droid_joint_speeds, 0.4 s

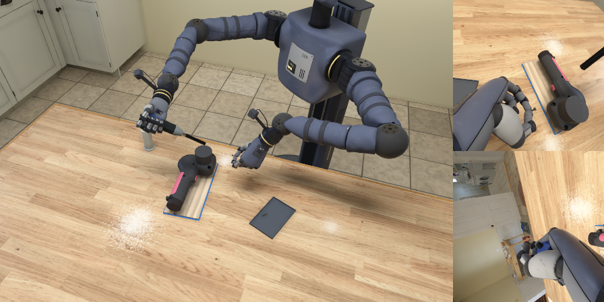R joints 95 18 -103 66 150 -1 92, 762 64 340, 33 88 35, 68 3 -73, 0, tips 37 65 102, 20 37 70, 6 36 70, -9 32 68, -22 29 65. L joints 95 61 -109 128 47 -52 139, 506 148 137, 17 -70 -69, -77 -53 35, 0, tips 18 -39 106, 19 -52 108, 6 -45 63, -10 -43 56, -22 -42 51. Torso joints 624. Base. Camera 992 855 1016, -38 -60 -70, -84 53 0

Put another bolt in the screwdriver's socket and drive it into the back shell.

[0.00, 0.00, 0.00, 0.00, 0.00, 0.00, 0.00, 1.00, 0.000, 0.000, 0.000, 0.001, -0.002, 0.000, 0.000, 0.000, 0.000, 0.000, 0.000, 0.000, 0.000, 0.000, 0.000, -0.11, 0.00, 0.08, 0.07, -0.22, -0.14, 0.45, 1.00, 0.000, 0.000, 0.000, 0.000, 0.000, 0.000, 0.000, 0.000, 0.000, 0.000, 0.000, 0.000, 0.000, 0.000, 0.000, 0.000, 0.000, 0.000, 0.000]
